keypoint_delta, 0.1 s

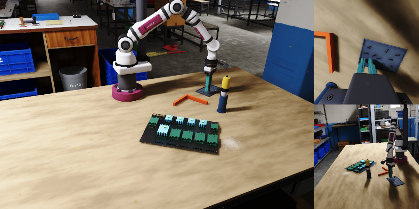R 300 589 1306, 0 100 0, 59 0 81, 10. Camera 621, 1 47 88, 100 -2 0

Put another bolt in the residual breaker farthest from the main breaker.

R500504500
